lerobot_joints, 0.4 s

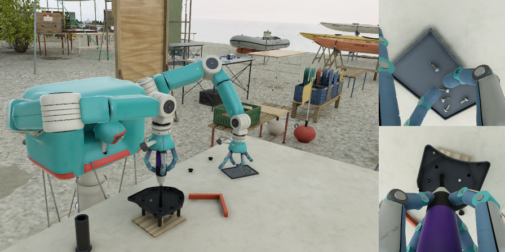R joints 105 35 -80 97 -75 84 119, 419 -32 211, 1 1 -100, -80 60 0, 28, tips 0 -22 120, 20 0 119, 0 19 119, -21 0 120. L joints 109 82 -147 99 -65 40 172, 400 505 29, 0 -2 -100, -93 36 0, 11, tips 0 12 111, 90 0 114, 0 -12 111, -95 0 110. Torso joints 377. Base. Camera 1049 -732 675, -57 76 -32, 79 61 5
{"right_j1.pos": 104.9, "right_j2.pos": 35.0, "right_j3.pos": -80.0, "right_j4.pos": 96.7, "right_j5.pos": -75.0, "right_j6.pos": 84.2, "right_j7.pos": 119.4, "right_grip.pos": 22, "right_thumb_x.pos": 0.0, "right_thumb_y.pos": -22.2, "right_thumb_z.pos": 120.1, "right_index_x.pos": 20.5, "right_index_y.pos": 0.0, "right_index_z.pos": 119.2, "right_middle_x.pos": 0.0, "right_middle_y.pos": 19.2, "right_middle_z.pos": 119.3, "right_ring_x.pos": -20.9, "right_ring_y.pos": 0.0, "right_ring_z.pos": 119.6, "left_j1.pos": 108.5, "left_j2.pos": 81.8, "left_j3.pos": -146.9, "left_j4.pos": 98.8, "left_j5.pos": -64.7, "left_j6.pos": 40.2, "left_j7.pos": 171.8, "left_grip.pos": 9, "left_thumb_x.pos": 0.0, "left_thumb_y.pos": 12.0, "left_thumb_z.pos": 111.1, "left_index_x.pos": 90.2, "left_index_y.pos": 0.0, "left_index_z.pos": 113.7, "left_middle_x.pos": 0.0, "left_middle_y.pos": -12.1, "left_middle_z.pos": 110.8, "left_ring_x.pos": -94.5, "left_ring_y.pos": 0.0, "left_ring_z.pos": 110.1, "t1.pos": 377.4, "forward.pos": 0.0, "left.pos": 0.0, "turn_left.pos": 0.0}

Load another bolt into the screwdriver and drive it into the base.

{"right_j1.pos": 104.6, "right_j2.pos": 34.9, "right_j3.pos": -80.2, "right_j4.pos": 96.8, "right_j5.pos": -75.1, "right_j6.pos": 84.1, "right_j7.pos": 119.4, "right_grip.pos": 11, "right_thumb_x.pos": 0.0, "right_thumb_y.pos": 1.8, "right_thumb_z.pos": 106.0, "right_index_x.pos": -13.5, "right_index_y.pos": -1.0, "right_index_z.pos": 95.2, "right_middle_x.pos": -2.0, "right_middle_y.pos": -12.8, "right_middle_z.pos": 95.2, "right_ring_x.pos": 14.1, "right_ring_y.pos": -1.0, "right_ring_z.pos": 92.6, "left_j1.pos": 108.5, "left_j2.pos": 81.8, "left_j3.pos": -146.8, "left_j4.pos": 98.7, "left_j5.pos": -64.6, "left_j6.pos": 40.2, "left_j7.pos": 171.7, "left_grip.pos": 8, "left_thumb_x.pos": 0.0, "left_thumb_y.pos": 12.0, "left_thumb_z.pos": 111.1, "left_index_x.pos": 93.5, "left_index_y.pos": 0.0, "left_index_z.pos": 110.7, "left_middle_x.pos": 0.0, "left_middle_y.pos": -12.2, "left_middle_z.pos": 110.7, "left_ring_x.pos": -96.7, "left_ring_y.pos": 0.0, "left_ring_z.pos": 108.0, "t1.pos": 377.2, "forward.pos": 0.0, "left.pos": 0.0, "turn_left.pos": 0.0}
